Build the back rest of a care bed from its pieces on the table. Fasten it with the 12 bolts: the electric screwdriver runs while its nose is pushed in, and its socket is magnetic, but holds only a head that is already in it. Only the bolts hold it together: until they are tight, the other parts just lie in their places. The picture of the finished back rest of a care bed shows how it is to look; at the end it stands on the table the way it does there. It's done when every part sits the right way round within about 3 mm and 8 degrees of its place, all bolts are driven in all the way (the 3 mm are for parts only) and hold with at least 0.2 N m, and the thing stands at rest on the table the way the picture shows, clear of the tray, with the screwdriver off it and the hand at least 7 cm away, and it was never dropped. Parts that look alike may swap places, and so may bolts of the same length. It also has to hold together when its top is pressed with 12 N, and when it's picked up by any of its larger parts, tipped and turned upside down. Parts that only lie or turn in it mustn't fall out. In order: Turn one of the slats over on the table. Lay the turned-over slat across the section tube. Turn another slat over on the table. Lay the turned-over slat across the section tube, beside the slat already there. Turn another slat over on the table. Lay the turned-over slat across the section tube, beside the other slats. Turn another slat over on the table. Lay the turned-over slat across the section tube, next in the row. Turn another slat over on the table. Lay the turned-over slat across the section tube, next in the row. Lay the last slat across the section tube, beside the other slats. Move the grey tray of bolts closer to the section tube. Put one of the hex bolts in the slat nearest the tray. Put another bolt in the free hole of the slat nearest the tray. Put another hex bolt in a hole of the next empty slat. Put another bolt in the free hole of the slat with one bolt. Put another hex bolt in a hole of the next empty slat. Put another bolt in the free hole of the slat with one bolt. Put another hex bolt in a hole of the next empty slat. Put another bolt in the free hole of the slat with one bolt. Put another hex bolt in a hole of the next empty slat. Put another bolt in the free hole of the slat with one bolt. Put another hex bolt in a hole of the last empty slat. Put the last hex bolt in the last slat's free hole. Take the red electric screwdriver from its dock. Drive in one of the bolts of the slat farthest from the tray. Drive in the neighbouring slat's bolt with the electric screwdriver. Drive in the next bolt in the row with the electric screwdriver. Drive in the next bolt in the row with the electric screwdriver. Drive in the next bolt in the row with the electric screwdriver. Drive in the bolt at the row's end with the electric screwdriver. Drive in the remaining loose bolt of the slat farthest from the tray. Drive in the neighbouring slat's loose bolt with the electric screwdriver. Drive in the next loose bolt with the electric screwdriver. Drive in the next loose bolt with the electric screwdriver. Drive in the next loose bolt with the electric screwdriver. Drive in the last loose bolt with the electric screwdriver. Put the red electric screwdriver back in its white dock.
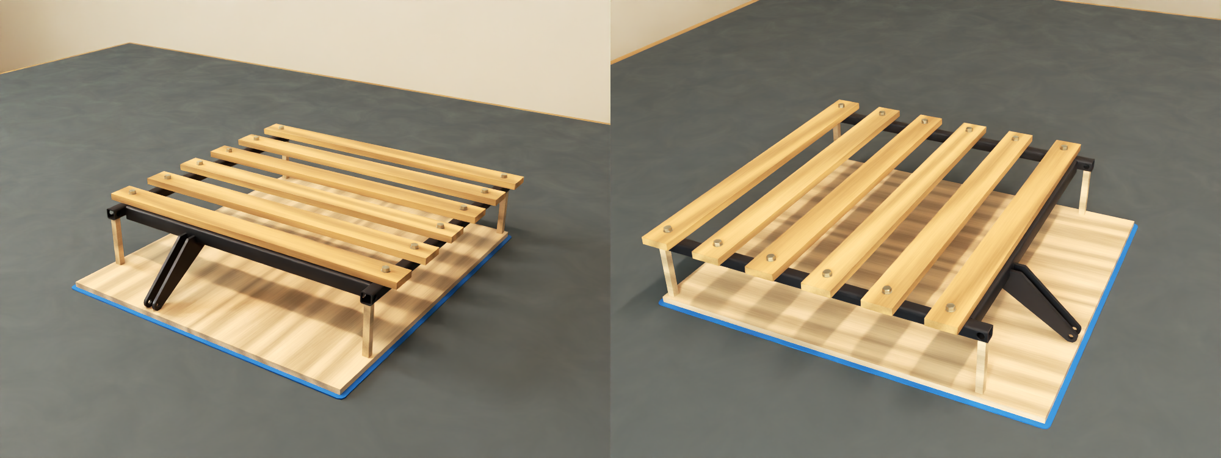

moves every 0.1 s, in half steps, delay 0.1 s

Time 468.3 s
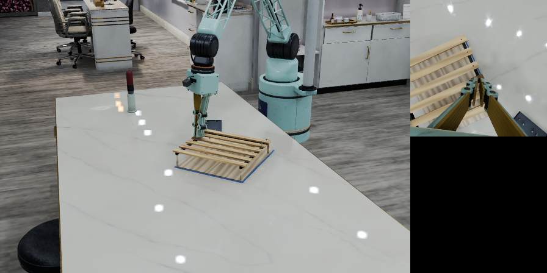C522 R491675691493600493450503587006e542517777

hold
hold
hold
R500498500
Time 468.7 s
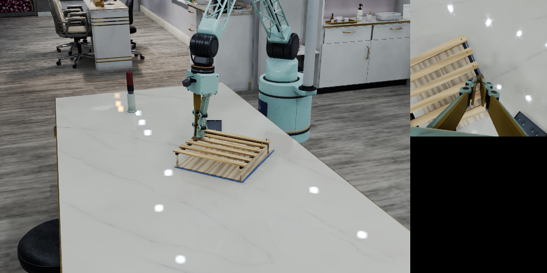C522 R491675691493600493450503587011e542517777

R500492500502500499500
R499482503
R500464504505504493500
R502444508507506485503
